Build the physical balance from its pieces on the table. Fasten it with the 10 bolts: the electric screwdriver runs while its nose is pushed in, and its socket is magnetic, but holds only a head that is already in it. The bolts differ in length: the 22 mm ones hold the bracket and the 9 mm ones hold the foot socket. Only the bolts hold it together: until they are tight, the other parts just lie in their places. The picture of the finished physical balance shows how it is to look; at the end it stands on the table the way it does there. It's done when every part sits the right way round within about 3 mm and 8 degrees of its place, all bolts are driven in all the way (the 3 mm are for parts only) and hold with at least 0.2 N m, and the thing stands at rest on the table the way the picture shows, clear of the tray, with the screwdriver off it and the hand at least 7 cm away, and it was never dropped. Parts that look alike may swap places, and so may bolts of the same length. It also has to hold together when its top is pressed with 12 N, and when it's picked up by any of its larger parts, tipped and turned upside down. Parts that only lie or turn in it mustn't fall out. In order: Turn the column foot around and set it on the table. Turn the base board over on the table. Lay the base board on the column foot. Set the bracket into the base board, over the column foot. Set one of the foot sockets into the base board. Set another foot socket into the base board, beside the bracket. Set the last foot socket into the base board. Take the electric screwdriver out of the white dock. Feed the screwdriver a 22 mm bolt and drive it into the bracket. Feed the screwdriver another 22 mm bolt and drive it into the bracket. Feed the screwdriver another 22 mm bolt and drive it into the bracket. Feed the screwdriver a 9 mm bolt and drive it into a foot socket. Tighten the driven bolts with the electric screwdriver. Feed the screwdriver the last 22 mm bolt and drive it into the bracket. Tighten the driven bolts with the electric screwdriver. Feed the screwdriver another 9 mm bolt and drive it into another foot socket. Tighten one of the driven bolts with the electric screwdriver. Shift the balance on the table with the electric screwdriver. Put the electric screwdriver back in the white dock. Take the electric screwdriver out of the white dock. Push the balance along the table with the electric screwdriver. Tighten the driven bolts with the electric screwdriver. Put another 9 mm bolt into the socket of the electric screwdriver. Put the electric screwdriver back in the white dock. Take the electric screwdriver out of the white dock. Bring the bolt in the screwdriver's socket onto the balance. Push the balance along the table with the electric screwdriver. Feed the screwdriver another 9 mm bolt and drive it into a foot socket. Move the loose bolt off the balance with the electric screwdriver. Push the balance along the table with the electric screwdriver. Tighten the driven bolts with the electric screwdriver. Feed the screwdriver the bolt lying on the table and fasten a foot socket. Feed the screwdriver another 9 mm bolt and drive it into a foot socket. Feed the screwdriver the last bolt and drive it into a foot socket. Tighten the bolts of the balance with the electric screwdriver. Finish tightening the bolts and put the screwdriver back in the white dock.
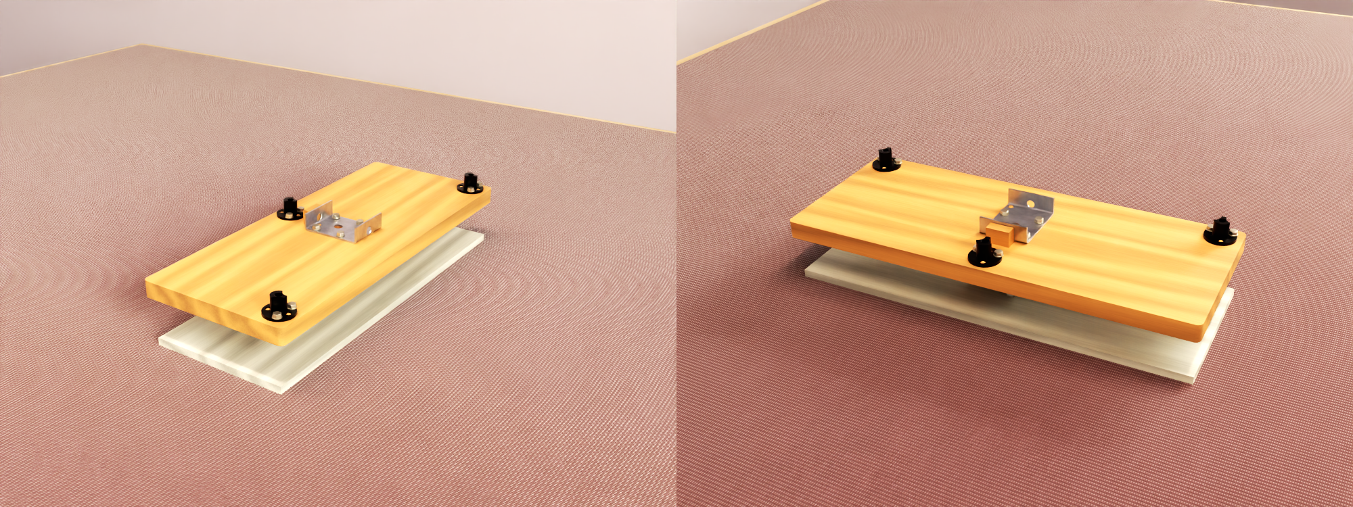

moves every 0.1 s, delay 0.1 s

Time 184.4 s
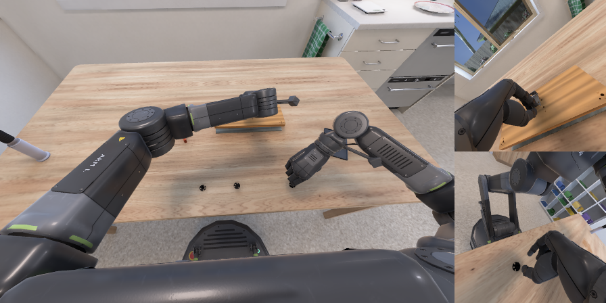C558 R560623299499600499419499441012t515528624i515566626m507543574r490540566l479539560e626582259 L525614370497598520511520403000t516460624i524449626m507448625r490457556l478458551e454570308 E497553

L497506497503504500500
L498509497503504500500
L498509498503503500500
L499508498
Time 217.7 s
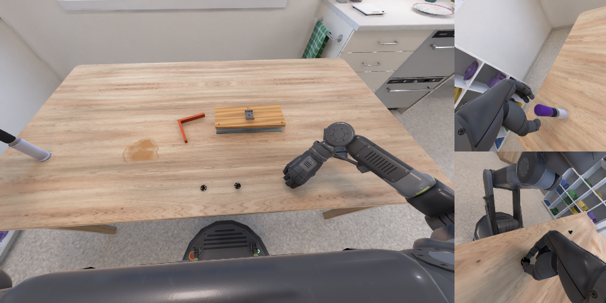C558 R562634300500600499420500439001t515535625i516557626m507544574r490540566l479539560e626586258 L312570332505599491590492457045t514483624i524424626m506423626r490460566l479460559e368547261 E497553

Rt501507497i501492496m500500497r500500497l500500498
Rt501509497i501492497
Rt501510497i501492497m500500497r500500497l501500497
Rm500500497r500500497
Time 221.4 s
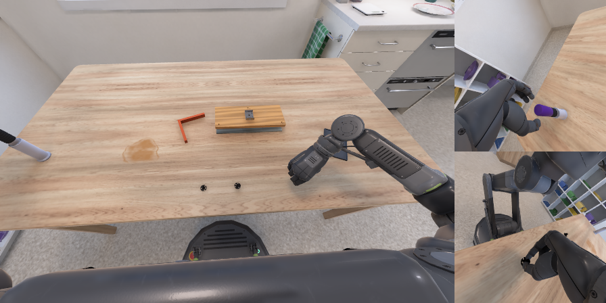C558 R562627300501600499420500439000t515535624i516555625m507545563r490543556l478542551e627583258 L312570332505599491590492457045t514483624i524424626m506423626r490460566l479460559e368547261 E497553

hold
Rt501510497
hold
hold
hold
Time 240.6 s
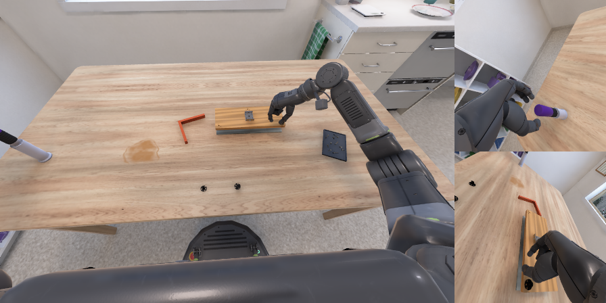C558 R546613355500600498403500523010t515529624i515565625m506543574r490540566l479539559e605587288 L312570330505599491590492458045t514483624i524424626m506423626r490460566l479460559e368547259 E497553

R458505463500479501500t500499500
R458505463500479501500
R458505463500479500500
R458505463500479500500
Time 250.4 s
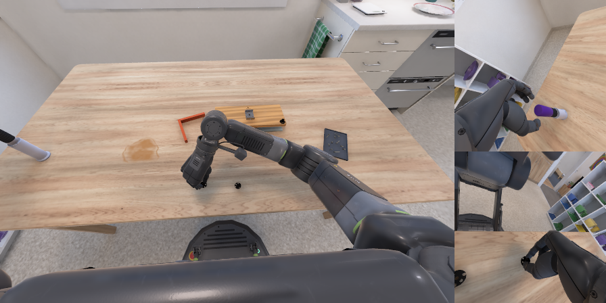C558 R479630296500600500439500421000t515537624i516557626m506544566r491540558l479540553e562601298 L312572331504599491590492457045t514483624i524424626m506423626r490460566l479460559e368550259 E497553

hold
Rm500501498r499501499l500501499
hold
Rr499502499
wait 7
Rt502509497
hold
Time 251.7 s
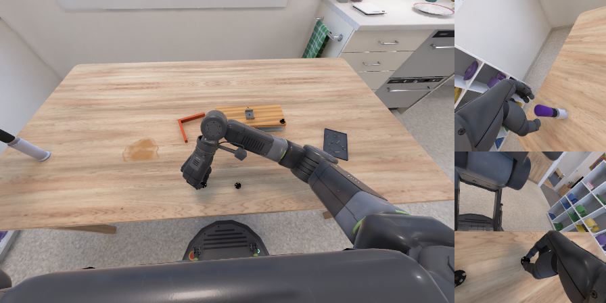C558 R479630296500600500439500421000t515537624i516557626m506545563r490543556l478541551e562601298 L312572331504599491590492457045t514483624i524424626m506423626r490460566l479460559e368550259 E497553

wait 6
Rt501509497
hold
hold
hold
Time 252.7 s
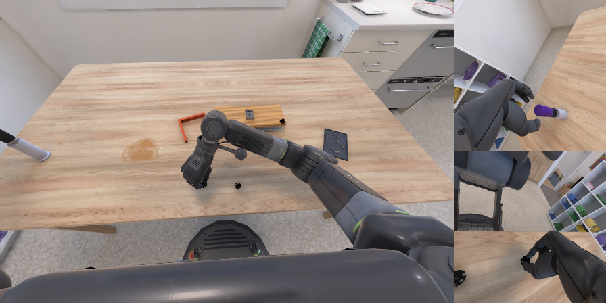C558 R479630296500600500439500421000t516537624i516556626m506545563r490543556l478541551e562601298 L312572331504599491590492457045t514483624i524424626m506423626r490460566l479460559e368550259 E497553

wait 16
R501497499
R501494499
R501488500
R501481500t500509497
R503476503500501500500
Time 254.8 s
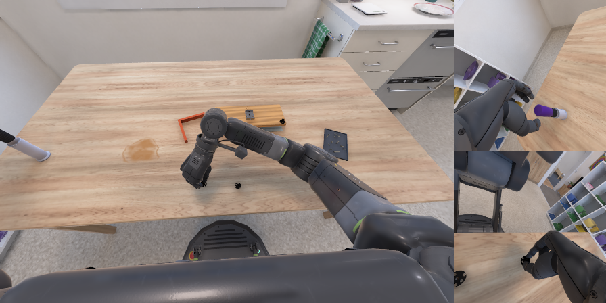C558 R479627296500600500439500421000t515537624i516556626m506545563r490543556l478541551e562601299 L312572331504599491590492457045t514483624i524424626m506423626r490460566l479460559e368550259 E497553

R505474510500503500500
R507476520500505500500
R509482530500508500500t501509497
R512488539500511500500
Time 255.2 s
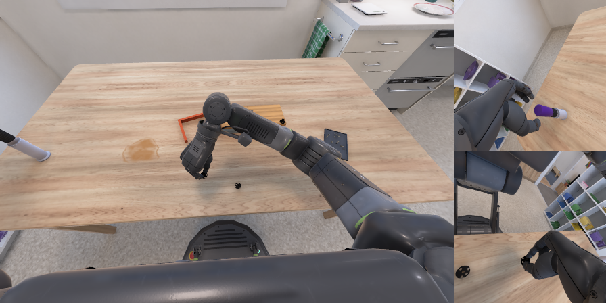C558 R481617302500600500435500424000t515537624i516556626m506545563r490543556l478541551e562596302 L312572331504599491590492457045t514483624i524424626m506423626r490460566l479460559e368550260 E497553

R515494545500514500500
R516498549500516500500
R516500550500516500500t502510497
R517500551500516500500
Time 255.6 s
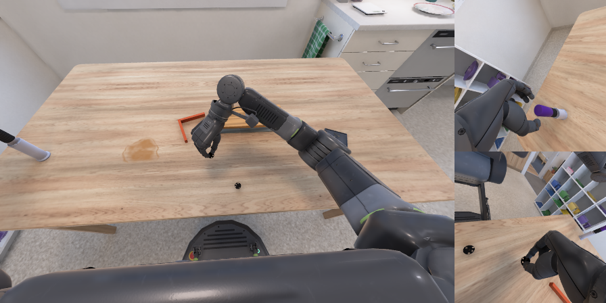C558 R486615320500600499421500438000t515537624i516556626m506545563r490543556l478541551e567592304 L312572331504599491590492457045t514483624i524424626m506423626r490460566l479460559e368550259 E497553

R519498552501517500500t502509497
R521498552501518500500
R522498551501519500500
R522499550501520500500
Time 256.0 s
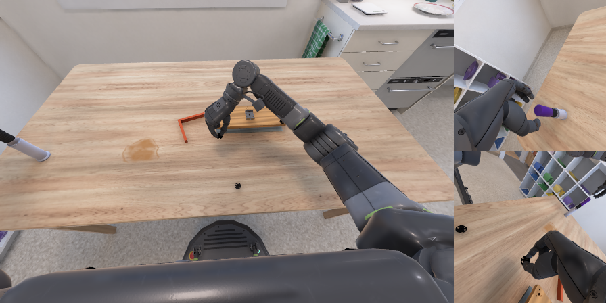C558 R495615344500600498407500462000t515537624i516556626m506545563r490543556l478541551e570587306 L312572331504599491590492457045t514483624i524424626m506423626r490460566l479460559e368550259 E497553

R523499549501521500500e504487505
R524500548501522500500
R526499548501523500500
R528500546501524500500
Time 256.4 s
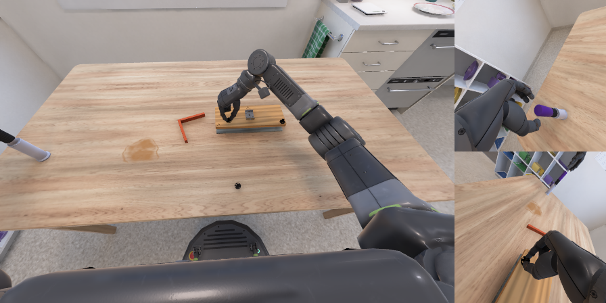C558 R504613363500600498401500487000t515537624i516556626m506545563r490543556l478541551e571581309 L313570331504599491590492457045t514483624i524424626m506423626r490460566l479460559e369547260 E497553

R531500544501527499500
R533500539501528499500
R533499535501528500500
R531500529501526500500
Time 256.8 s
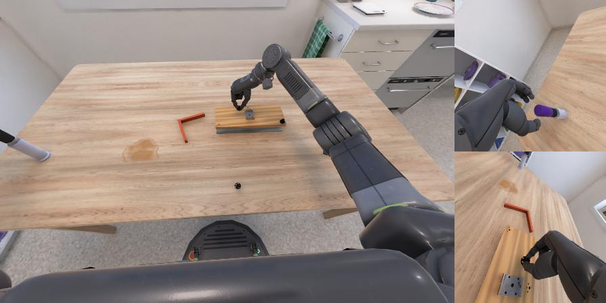C558 R516613381500600498403501524000t515537624i516556626m506545563r490543556l478541551e573577310 L313570331505599491590492457045t514483624i524424626m506423626r490460566l479460559e368547260 E497553

R525501521501522500500
R518501513501516500500t501509497
R511501507501510500500
R506501503501505500500
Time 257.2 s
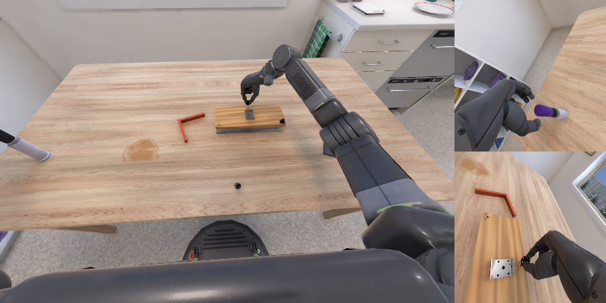C558 R525614389500600499413500550000t515537624i516556626m506545563r490543556l478541551e577577309 L312570331505599491590492457045t514483624i524424626m506423626r490460566l479460559e368547260 E497553

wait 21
Ri501491497
hold
R501500500
R501501500
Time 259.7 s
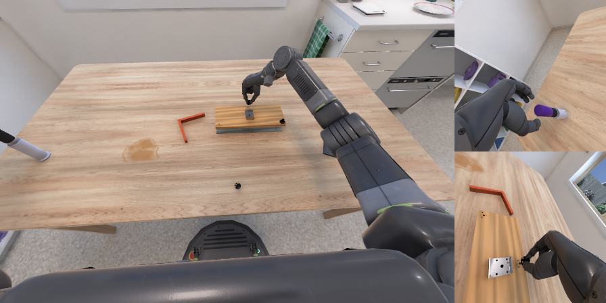C558 R526614389500600499415500552000t515537624i516556626m506545563r490543556l478541551e578577309 L312570331505599491590492457045t514483624i524424626m506423626r490460566l479460559e368547260 E497553

R501503500500501500500
R501506499500501501500
R501508498501501501500
R501508498501501501500
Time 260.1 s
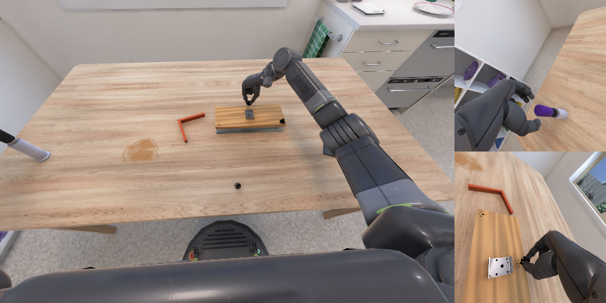C558 R526616390499600499415500553000t515537624i516556626m506545563r490543556l478541551e577578309 L312570331505599491590492457045t514483624i524424626m506423626r490460566l479460559e368547260 E497553

R501508499
R501507499
R500505499
hold
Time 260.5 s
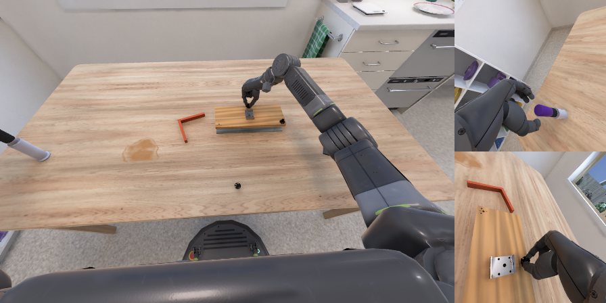C558 R526620390499600500416499553000t515537624i516556626m506545563r490543556l478541551e578580308 L312570331505599491590492457045t514483624i524424626m506423626r490460566l479460559e368547260 E497553

R501501499
hold
R501500499
Rt500509497
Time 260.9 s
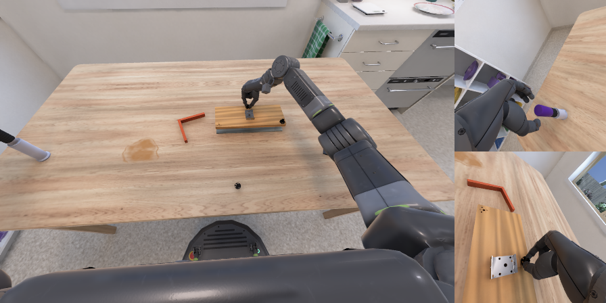C558 R526621390499600500415499553000t515537624i516556626m506545563r490543556l478541551e577581308 L313570331505599491590492457045t514483624i524424626m506423626r490460566l479460559e368547260 E497553

hold
hold
Rt501509497
hold
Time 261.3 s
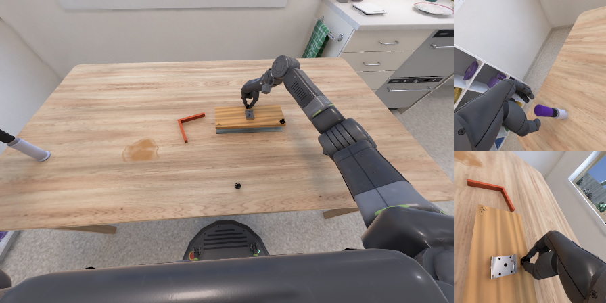C558 R525621390499600500415499553000t515536624i516556626m506545563r490543556l478541551e577581308 L312570331505599491590492457045t514483624i524424626m506423626r490460566l479460559e368547260 E497553

R501499498
hold
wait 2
Rt502509497
hold
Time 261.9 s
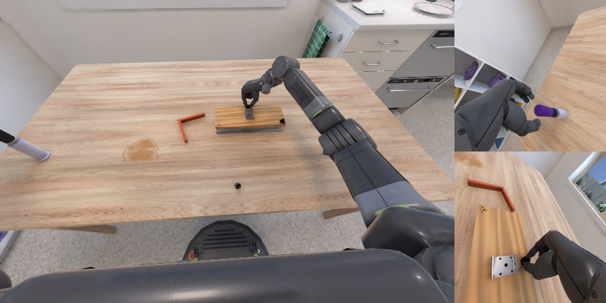C558 R526621389499600500416499553000t515536624i516556626m506545563r490543556l478541551e578581308 L312570331505599491590492457045t514483624i524424626m506423626r490460566l479460559e368547260 E497553

hold
hold
R502498499
hold
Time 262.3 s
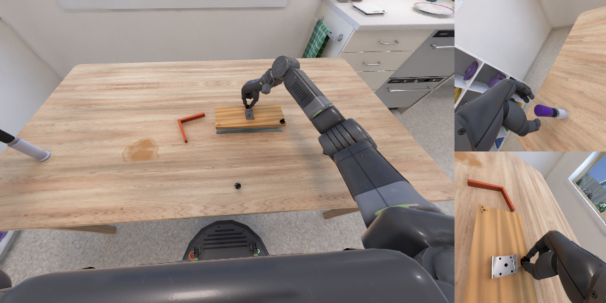C558 R526621389499600500415499553000t515536624i516556626m506545563r490543556l478541551e578581308 L312570331505599491590492457045t514483624i524424626m506423626r490460566l479460559e368547260 E497553

hold
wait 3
Rt501508498i501493498
Rt500503499i500497499
Rt500499500i500501500
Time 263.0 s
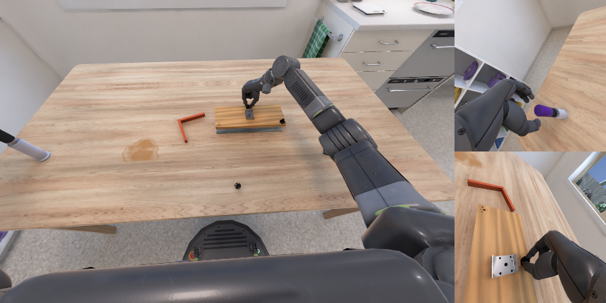C558 R526621389499600500415499553000t515536624i516556626m506545563r490543556l478541551e578581308 L312570331505599491590492457045t514483624i524424626m506423626r490460566l479460559e368547260 E497553

Rt500499500
Rt500498500i500502500
Rt500498500i499503500
Rt500495500i499506500m500500501r500500501l500500501
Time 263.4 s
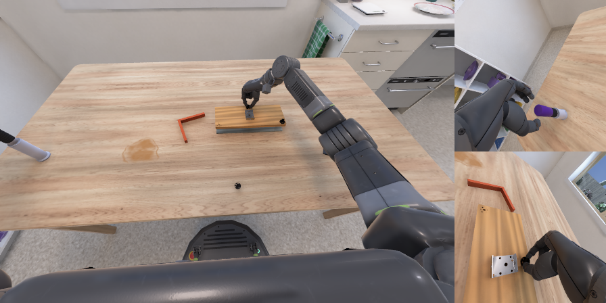C558 R526621389499600500415499553002t515534624i516558626m506545563r490543556l478541551e578581308 L312570331505599491590492457045t514483624i524424626m506423626r490460566l479460559e368547260 E497553

Ri499506500m500498504r500498504
Rm500499507r500499503l501498505
Rm500500505r500498506l500499503
Rm500500503l501498504
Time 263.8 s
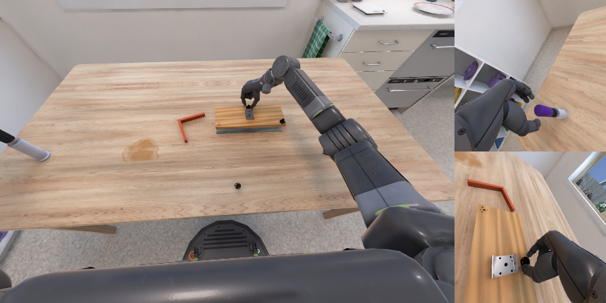C558 R526621389499600500415499553009t515530624i515564626m507543568r490541559l479540554e578581308 L312570331505599491590492457045t514483624i524424626m506423626r490460566l479460559e368547260 E497553

R501498499m500500502r500500504l501498503
R501496499m500500502r500500502l501499503e501495502
R501491499m500500502r500500502
R500486500m500500502r500500502
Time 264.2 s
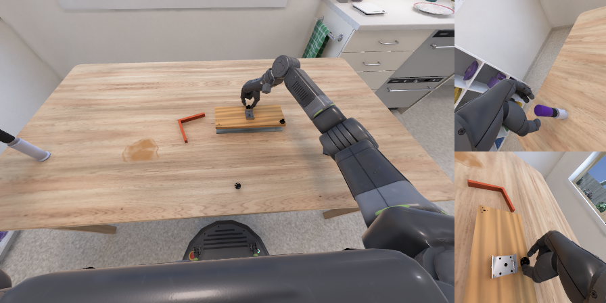C558 R526620389499600500416499553010t515530624i515565626m507544571r490540564l479538558e578580308 L312570331505599491590492457045t514483624i524424626m506423626r490460566l479460559e368547260 E497553

R500481499m500500502l500500501
R501478499m500500502
R502481500
R501486500m499500501
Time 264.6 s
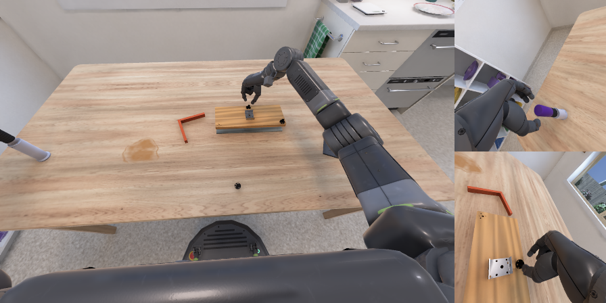C558 R526612390499600500416499553009t515530624i515565626m507543573r490540566l479539559e579576309 L312570331505599491590492457045t514483624i524424626m506423626r490460566l479460559e368547260 E497553

R501493499
R501496499
hold
hold
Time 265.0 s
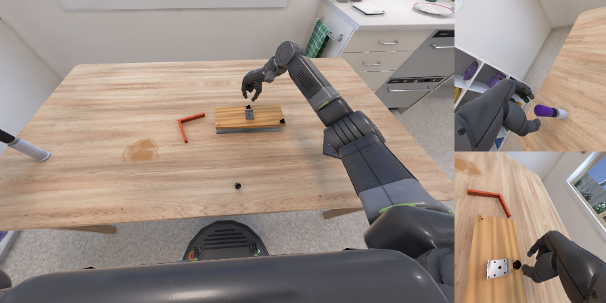C558 R526610390499600500415499553009t515530624i515565626m506543574r490540566l479539559e579576309 L312570331505599491590492457045t514483624i524424626m506423626r490460566l479460559e368547260 E497553

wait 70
R501501499
R500504499t500499500
R500509499i500501500
R499513499499500499500i500500499
R499515499t500499500i500501500
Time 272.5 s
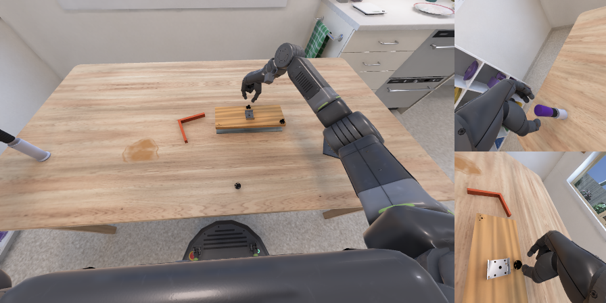C558 R526612390499600500415499553010t515529624i515565626m506543574r490540566l479539559e579577309 L312570331505599491590492457045t514483624i524424626m506423626r490460566l479460559e368547260 E497553

R499515499500500499500i500501500
R501513499
R502510499
R502506500
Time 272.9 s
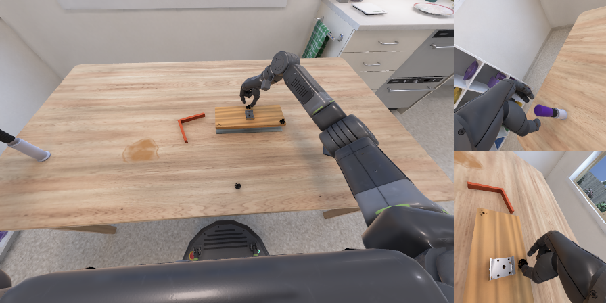C558 R525619390500600499415500553011t515528624i515565626m506543574r490540566l479539559e577579309 L312570331505599491590492457045t514483624i524424626m506423626r490460566l479460559e368547260 E497553

R502504500
hold
R501500499
hold
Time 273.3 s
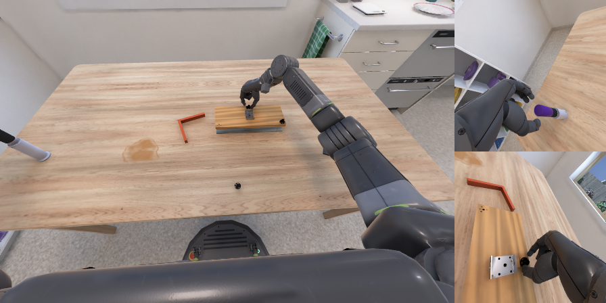C558 R525621390500600499415500553011t515528624i515565625m506543574r490540566l479539559e577580308 L312570331505599491590492457045t514483624i524424626m506423626r490460566l479460559e368547260 E497553

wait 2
Rt500502500i500498500
Rt500505500i500495500
Rt500505500i500495500
Rt500505500i500494500
Rt500504500i500494500
Rt500504500i501494500
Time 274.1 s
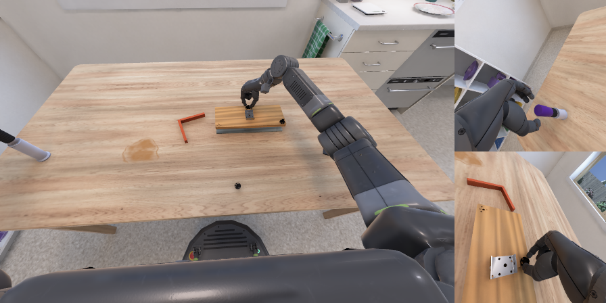C558 R525621390500600500416500553003t515533624i516560626m506543574r490540566l479539559e577580308 L312570331505599491590492457045t514483624i524424626m506423626r490460566l479460559e368547260 E497553

Rt500505500i501494500
Rt500503499i500496499
Rt501507498i501492497m501500498r500500498l500501499
Rt501509497i502491496m501500497r500500497l501500497
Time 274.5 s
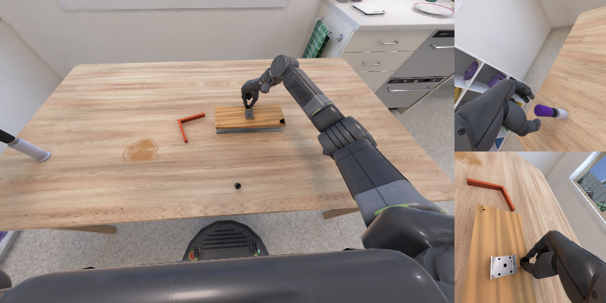C558 R525621390500600500416500553000t515535625i516556627m506543574r490540566l479539559e577580308 L312570331505599491590492457045t514483624i524424626m506423626r490460566l479460559e368547260 E497553

Rt501511497i502491497m500500497r500500497l501500497
Rt501513497i502492497m500500497r500500497l501500497
Ri501492497m500500497r500500497l500500497
Rt501512497m500500497r500500497
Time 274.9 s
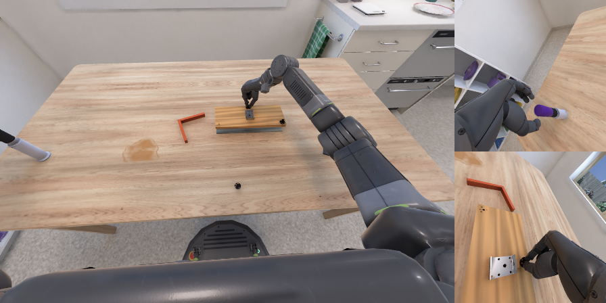C558 R525621390500600500416500554000t515537625i518549625m506543570r490540562l480539556e577580308 L313570331505599491590492457045t514483624i524424626m506423626r490460566l479460559e368547260 E497553

Rm500500497r500501497l500500498
Rm500500497r500501497l500501498
Rm500500497
Rm500500497r500501498l500501499
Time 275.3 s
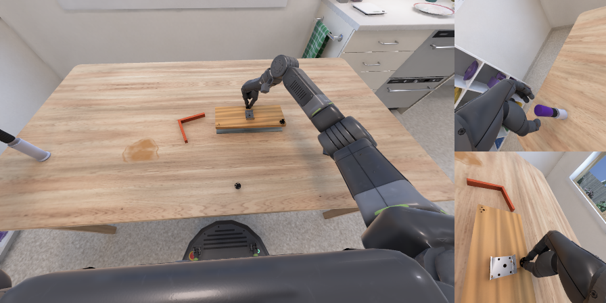C558 R525621390500600500416500554000t515537625i517549625m506544566r490541559l479539553e577580308 L313570331505599491590492457045t514483624i524424626m506423626r490460566l479460559e368547260 E497553

Rm500501498r500501498l500501499
Ri501493498
Rm500501499r500501499l500501499
hold
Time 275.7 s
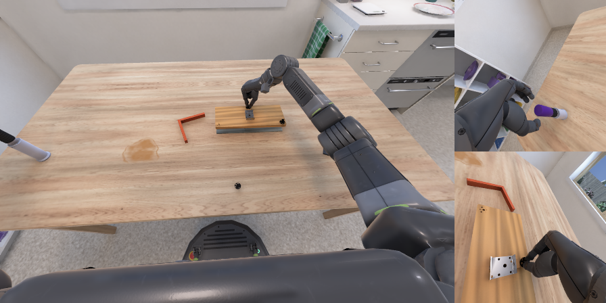C558 R525621390500600500416500554000t515537625i517550625m506544563r490542557l479541551e577580308 L313570331505599491590492457045t514483624i524424626m506423626r490460566l479460559e368547260 E497553

hold
hold
hold
hold
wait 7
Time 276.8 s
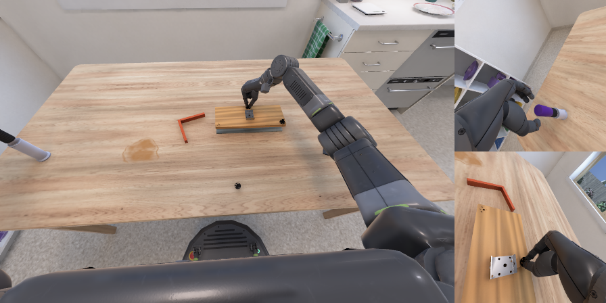C558 R525621390500600500416500554000t515539625i517551626m506545563r490543556l479541551e577580308 L313570331505599491590492457045t514483624i524424626m506423626r490460566l479460559e368547260 E497553

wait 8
Rt502511496
hold
hold
Rt501510497
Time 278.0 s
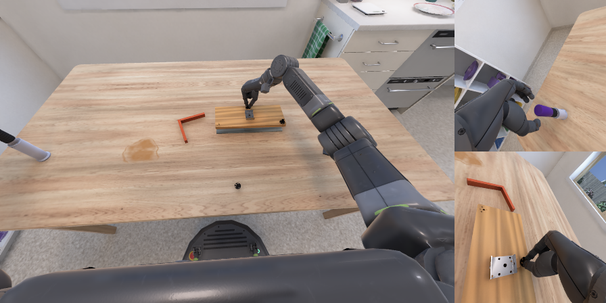C558 R525621390500600500416500554000t516539625i517552626m506545563r490543556l479541551e577580308 L312570331505599491590492457045t514483624i524424626m506423626r490460566l479460559e368547260 E497553

hold
hold
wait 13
Rt500510497
hold
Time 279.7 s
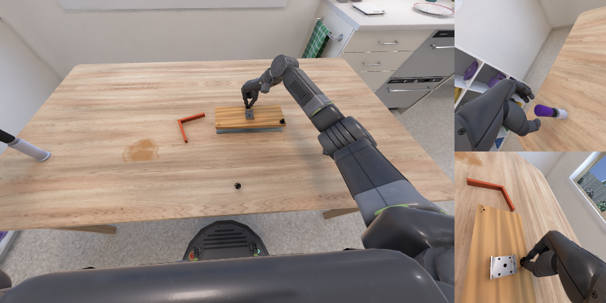C558 R525621390500600500416500554000t516539625i517552626m506545563r490543556l479541551e577580308 L312570331505599491590492457045t514483624i524424626m506423626r490460566l479460559e368547260 E497553

hold
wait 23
Rt500507498i501494498
Rt500502500i500499500
Rt500499500i500501500
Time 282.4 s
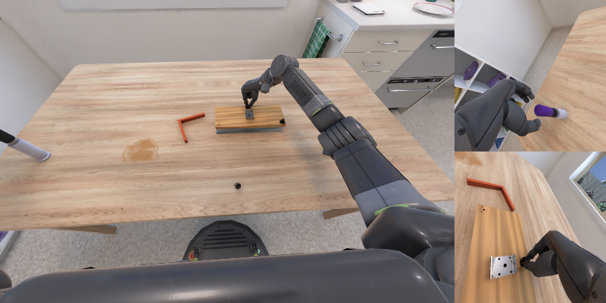C558 R525621390500600500416500554000t515539625i517552626m506545563r490543556l479541551e577580308 L312570331505599491590492457045t514483624i524424626m506423626r490460566l479460559e368547260 E497553

Rt500499500i500501500
Rt500498500i500502500
Rt500497500i500502500
Rt500492500i499508500m500500502r500499502l500499501
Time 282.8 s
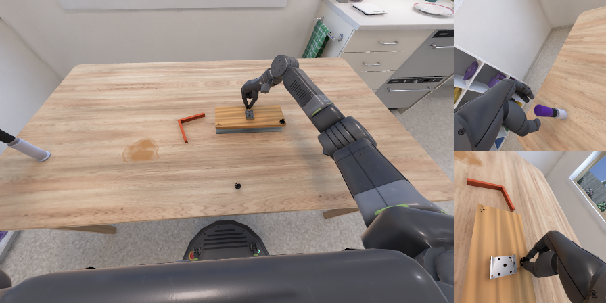C558 R525621390500600499416500554000t515536625i516554626m506545563r490543556l479541551e577580308 L313570331505599491590492457045t514483624i524424626m506423626r490460566l479460559e368547260 E497553

Rt500490499i499511499m500497504r500498504l500498505
Rt500494499i499509499m500500505r500499503
Rt500498500i499504500m500500503r500499506
Rm500502505l500500502
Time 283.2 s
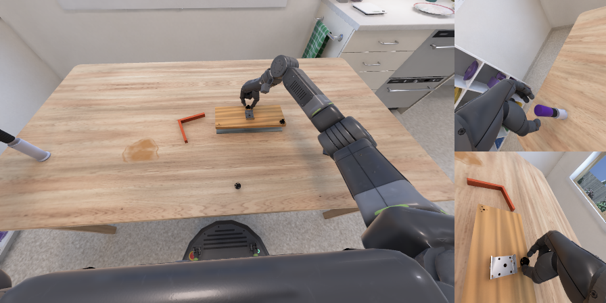C558 R525621390500600500415500553011t515528624i515565625m506544568r490541561l479539556e577580308 L312570331505599491590492457045t514483624i524424626m506423626r490460566l479460559e368547260 E497553

Rt500501500r500499505l500500502
R501498499r500500502
R501497499m500500502r500500502l500500502
R501494499r500500501l500500502
